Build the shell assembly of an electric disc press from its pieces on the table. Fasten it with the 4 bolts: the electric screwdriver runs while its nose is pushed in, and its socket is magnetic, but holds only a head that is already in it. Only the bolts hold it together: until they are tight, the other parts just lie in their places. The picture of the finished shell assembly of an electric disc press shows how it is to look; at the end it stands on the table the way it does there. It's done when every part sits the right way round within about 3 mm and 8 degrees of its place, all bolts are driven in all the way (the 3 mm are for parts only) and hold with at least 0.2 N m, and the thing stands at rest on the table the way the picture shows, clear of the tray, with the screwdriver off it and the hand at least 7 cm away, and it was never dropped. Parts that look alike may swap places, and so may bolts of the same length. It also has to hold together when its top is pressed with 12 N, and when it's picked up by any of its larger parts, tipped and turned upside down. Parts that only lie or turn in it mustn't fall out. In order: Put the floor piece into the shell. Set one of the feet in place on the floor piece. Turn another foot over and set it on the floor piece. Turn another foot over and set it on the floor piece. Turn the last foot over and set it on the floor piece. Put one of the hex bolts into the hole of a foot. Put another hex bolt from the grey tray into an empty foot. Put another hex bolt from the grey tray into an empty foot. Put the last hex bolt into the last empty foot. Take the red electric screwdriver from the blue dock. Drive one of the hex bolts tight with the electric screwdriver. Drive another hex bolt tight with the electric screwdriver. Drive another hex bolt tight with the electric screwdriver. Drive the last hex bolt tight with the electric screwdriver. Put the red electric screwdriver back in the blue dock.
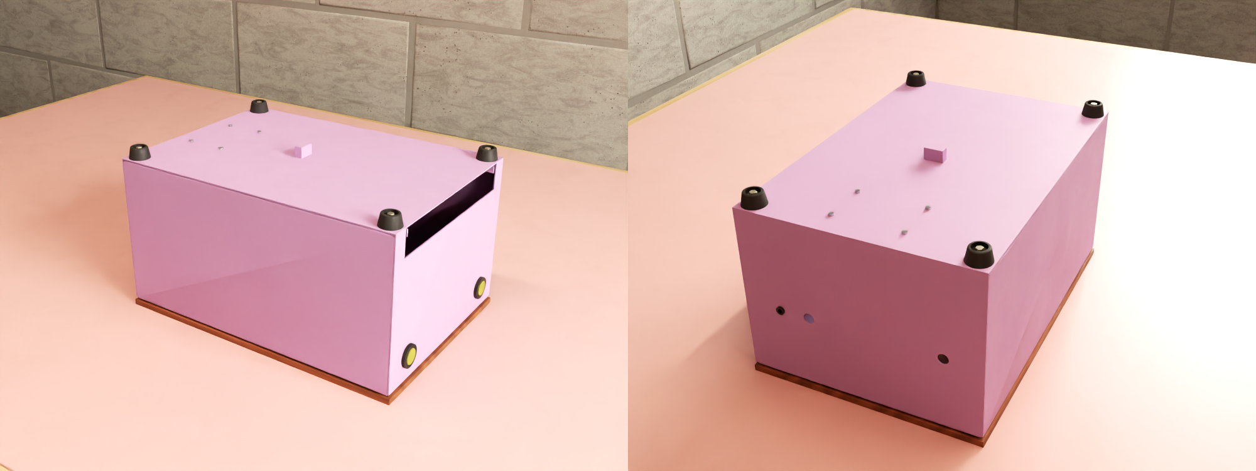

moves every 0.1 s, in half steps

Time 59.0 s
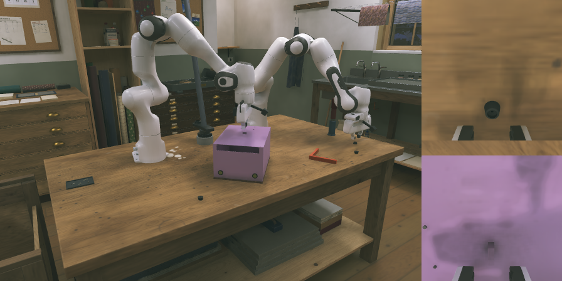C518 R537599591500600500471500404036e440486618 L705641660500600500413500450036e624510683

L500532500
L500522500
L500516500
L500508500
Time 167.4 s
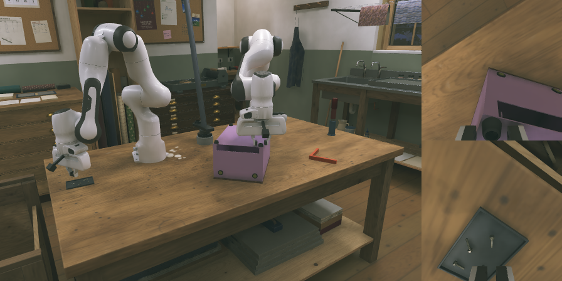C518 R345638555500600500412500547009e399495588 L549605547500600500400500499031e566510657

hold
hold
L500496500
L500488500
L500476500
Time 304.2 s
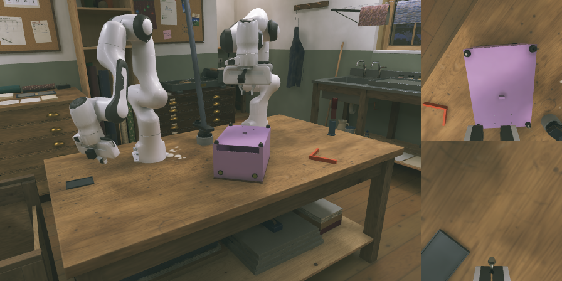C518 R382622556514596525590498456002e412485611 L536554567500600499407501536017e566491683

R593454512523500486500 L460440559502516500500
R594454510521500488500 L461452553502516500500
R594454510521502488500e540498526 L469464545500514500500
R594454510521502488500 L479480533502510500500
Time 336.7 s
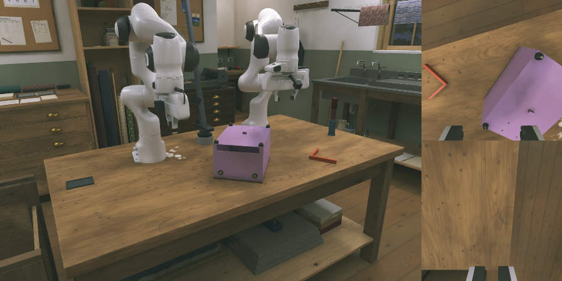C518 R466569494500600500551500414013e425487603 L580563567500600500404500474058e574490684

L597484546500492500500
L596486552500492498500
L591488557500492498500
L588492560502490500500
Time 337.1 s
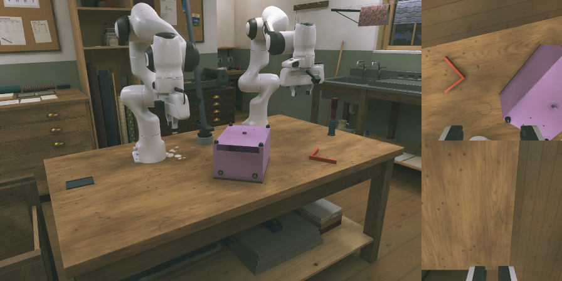C518 R466569494500600500551500414013e425487603 L600560579500600500405500468058e577486693

L590494563502490500500
L587496566500492500500
L584498570500492500500
L581500573500492498500
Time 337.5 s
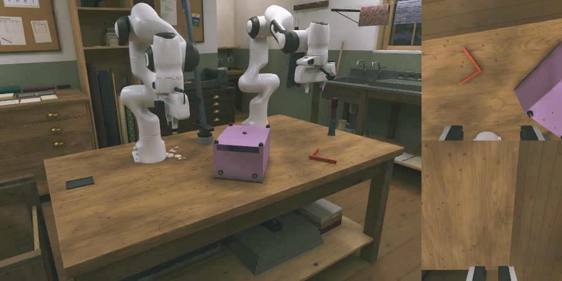C518 R466569494500600500551500414013e425487603 L618560593500600500407500462058e579484703

L581502575500492498500
L579502577500492500500
L576502578502492500500
L572504581502492500500
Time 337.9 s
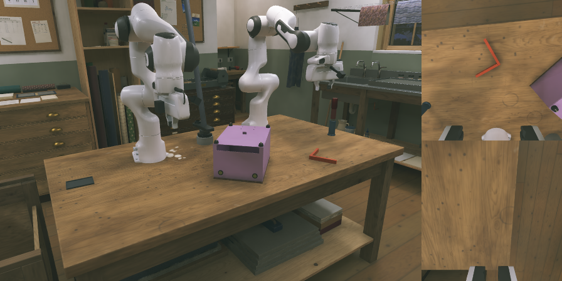C518 R466569494500600500551500414013e425487603 L635560610500600500410500457058e580483713

L569506583500492500500e506500544
L567506583500492498500
L567508585500492498500
L564508588500492500500
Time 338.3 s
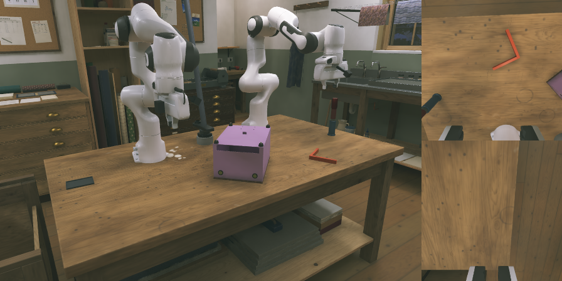C518 R466569494500600500551500414013e425487603 L649562628500600500412500452058e580483722

L560510589502492500500
L556512589502492500500
L556514589500492500500
L556514589500492498500
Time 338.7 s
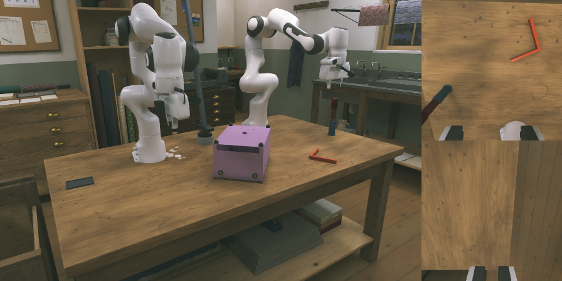C518 R466569494500600500551500414013e425487603 L660564645500600500415500448058e579484729

L554516588500492498500
L552518590500490500500
L549518591500490500500
L547518593502492500500e500504520
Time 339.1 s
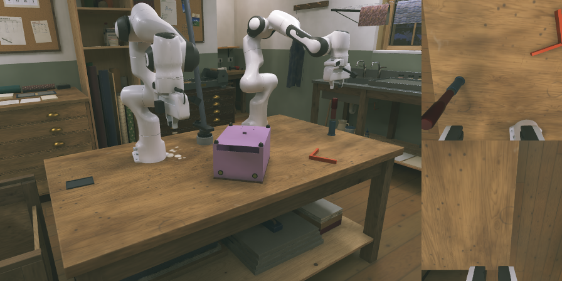C518 R466569494500600500551500414013e425487603 L672568667500600500419500442058e578485733

L545522594502492500500
L543526594500490498500
L540528596500490498500
L540532596
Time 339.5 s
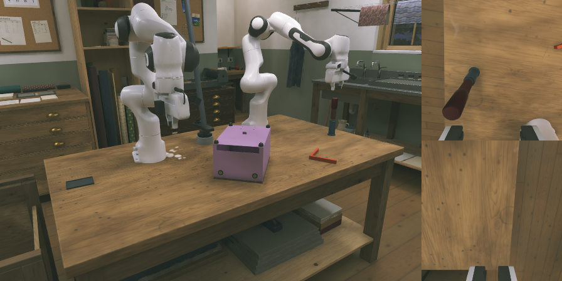C518 R466569494500600500551500414013e425487603 L680573685500600500422500437058e578485736

L535538591500496500500
L530540577500496500500
L522538562
L515530540
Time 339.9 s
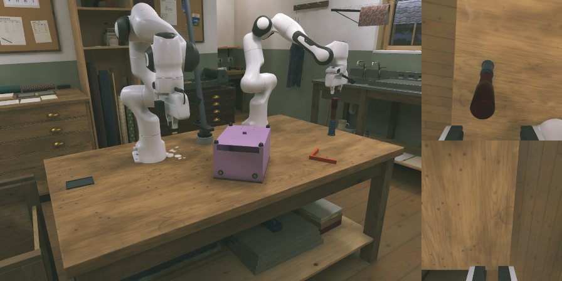C518 R466569494500600500551500414013e425487603 L687582703499600499424499435058e581485734

L509520524
L506512511
hold
hold
hold
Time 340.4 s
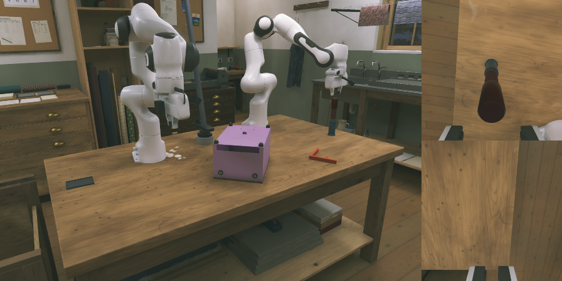C518 R466569494500600500551500414013e425487603 L688584705500600500424500435058e582485733

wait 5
L500502500
L500510500
L500524500
L500538498
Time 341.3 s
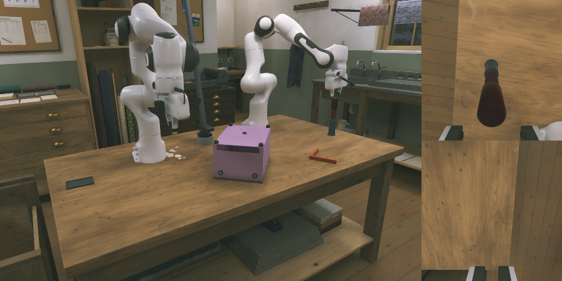C518 R466569494500600500551500414013e425487603 L688587705500600500424500435058e583485731

L500546498
L498548500
L498542502
L500530500500500498500
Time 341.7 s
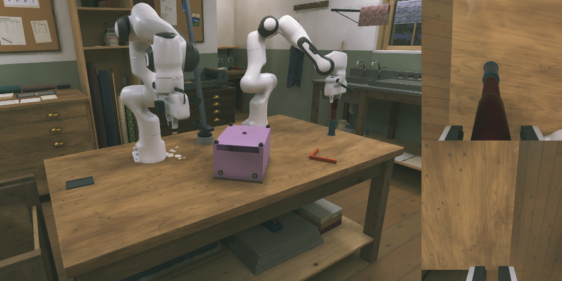C518 R466569494500600500551500414013e425487603 L688595705499600500424499435058e588485725

L500518500
hold
hold
L500500500500500500460
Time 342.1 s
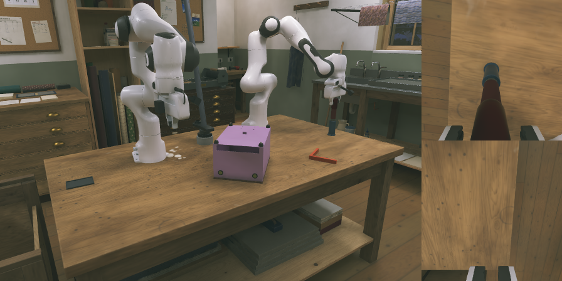C518 R466569494500600500551500414013e425487603 L688599705500600500424500435058e589485723

L500500500500500500460
L500500500500500500460
L500500500500500500460
L500500500500500500460
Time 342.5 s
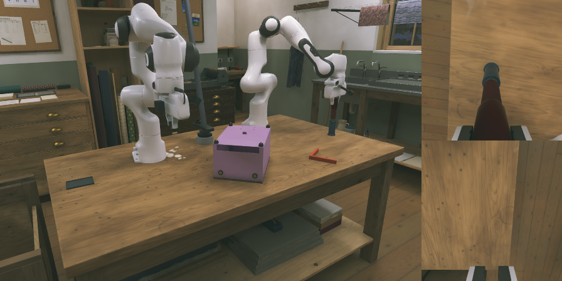C518 R466569494500600500551500414013e425487603 L688599705500600500424500435037e589485723

L500500500500500500490
L500500500500500500490
L500500500500500500490
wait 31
L500498500
L500494500
L500486500
L502474500
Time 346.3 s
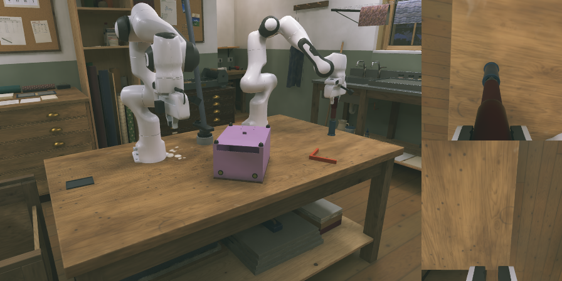C518 R466569494500600500551500414013e425487603 L688597705500600500424500435037e588485724

L502458500
L500440498
L498424498
L500412498
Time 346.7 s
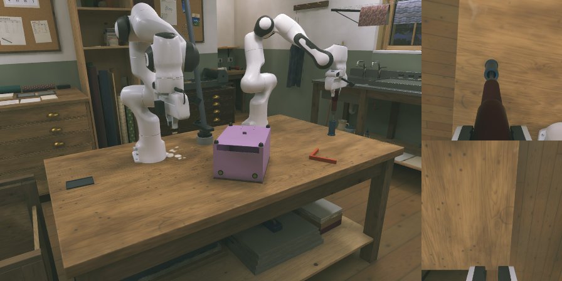C518 R466569494500600500551500414013e425487603 L688584704501600500424500435037e583485732

L499406494
L495406485e473506535
L487412471
L478422455
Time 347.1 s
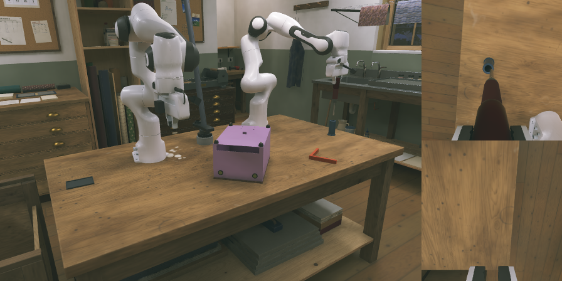C518 R466569494500600500551500414013e425487603 L686567701501600500424500435037e576486739

L471434441500502502500
L461446429500504502500
L451456419500506500500
L443464415
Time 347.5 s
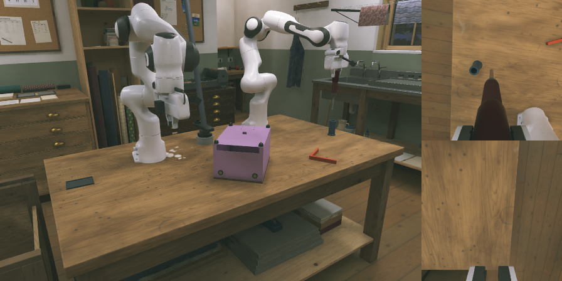C518 R466569494500600500551500414013e425487603 L677554685501600500422501437037e572487741

L439470417500504502500
L437476418500504502500
L432480419500504502500
L428482421500506500500
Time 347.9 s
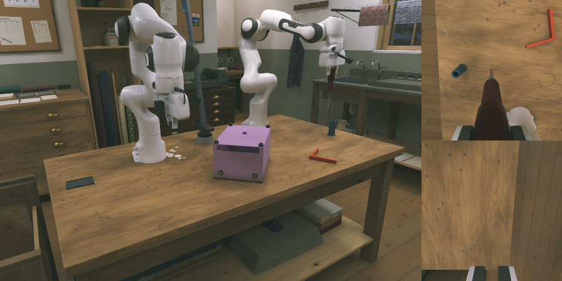C518 R466569494500600500551500414013e425487603 L665550670500600500421501439037e570487742

L426484422
L423484426500504502500e498502508
L420488429500504502500
L420488431
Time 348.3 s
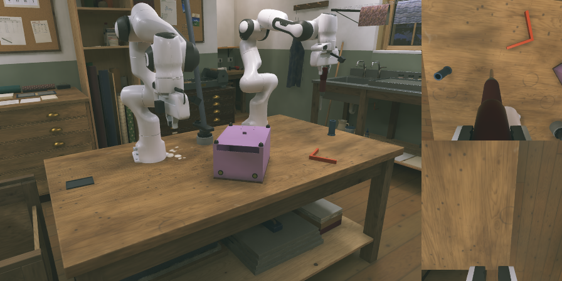C518 R466569494500600500551500414013e425487603 L646547652501600501419501441037e569488743

L416488432500504500500
L413490436
L410492437498504502500
L410494441498504502500
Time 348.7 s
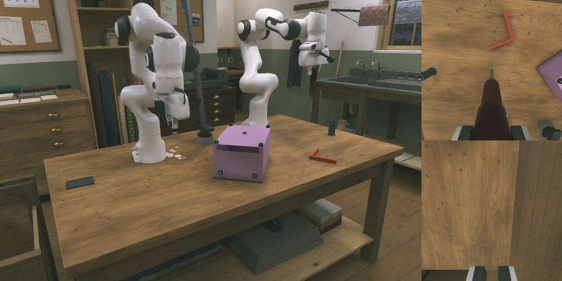C518 R466569494500600500551500414013e425487603 L628546639500600500418500443037e568487742

L409494445500506502500
L407496447
L404496448500504500500
L403498452498504500500
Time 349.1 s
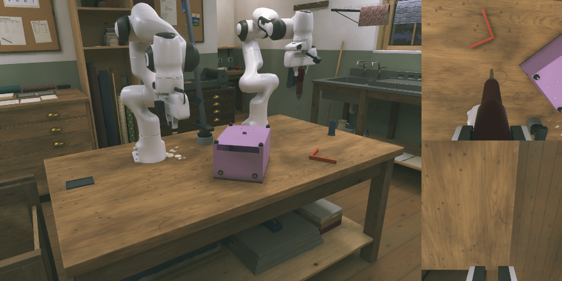C518 R466569494500600500551500414013e425487603 L608545628501600501416501445037e567487741

L403498456498504502500
L400502462500504502500
L401506466500506500500
L402510470
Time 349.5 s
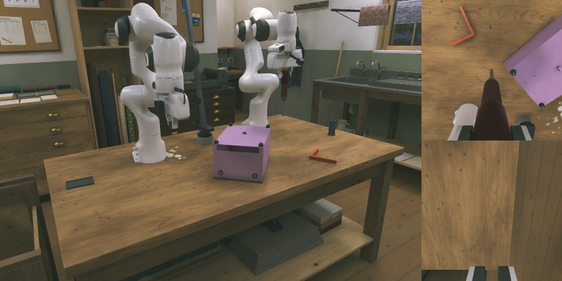C518 R466569494500600500551500414013e425487603 L589546620501600500415501447037e567486738

L409512474500504502500
L425512479
L442512484
L461510490
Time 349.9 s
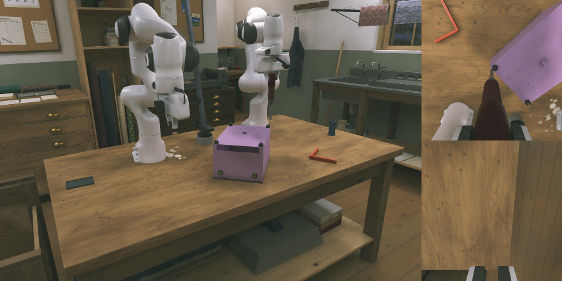C518 R466569494500600500551500414013e425487603 L571549616500600500414500449037e567485735

L479506494
L492502498
hold
hold
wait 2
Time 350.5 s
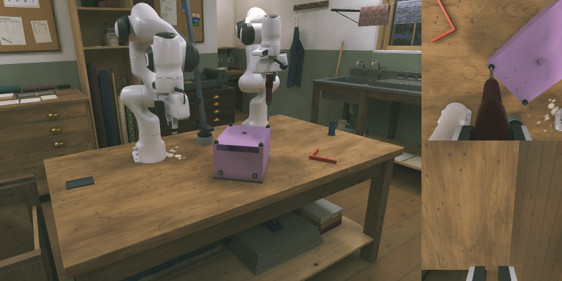C518 R466569494500600500551500414013e425487603 L569550615500600500414500449037e567485735

hold
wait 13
L500502500
L500508500
L500512500
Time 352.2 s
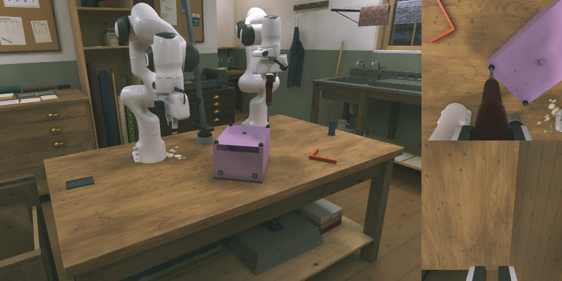C518 R466569494500600500551500414013e425487603 L570551615500600500414500449037e567485735

L500512500
L500510500
L502506500
L502502500
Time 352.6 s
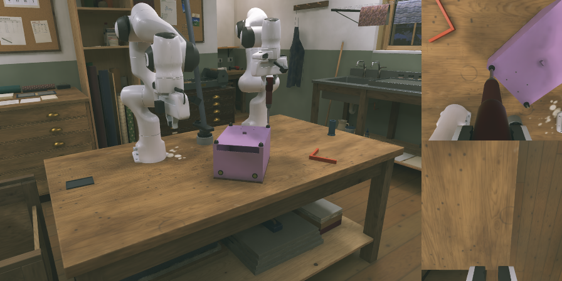C518 R466569494500600500551500414013e425487603 L570554615500600500414500449037e567485734

L500500500
hold
L500500500
hold
hold
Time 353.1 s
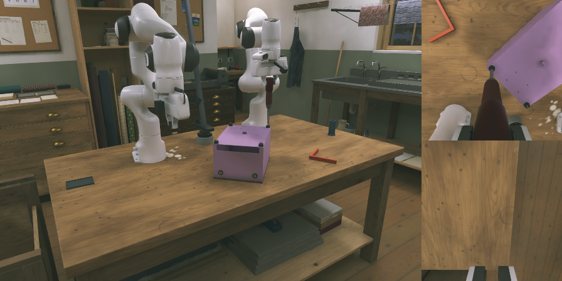C518 R466569494500600500551500414013e425487603 L570554615500600500414500449037e567485734

hold
L500498500
L500504500
L500508500
L500510500
L500510500
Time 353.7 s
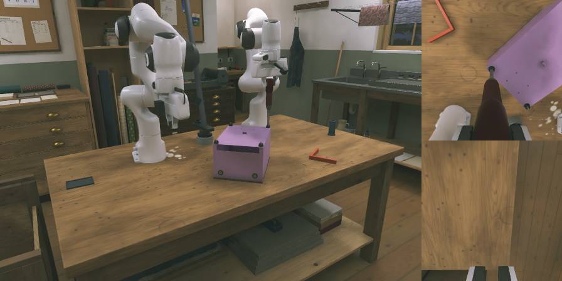C518 R466569494500600500551500414013e425487603 L570555615500600500414500449037e567485734

hold
L500506500
L500506500
L500508500
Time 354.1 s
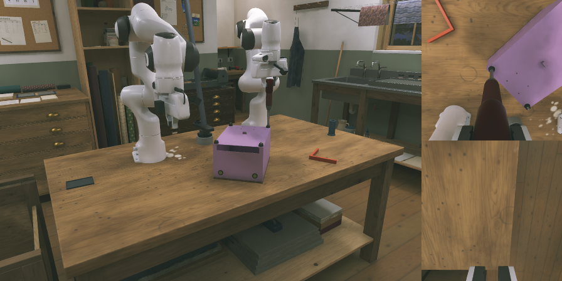C518 R466569494500600500551500414013e425487603 L570556615500600500414500449037e567485734

hold
L500508500
hold
hold
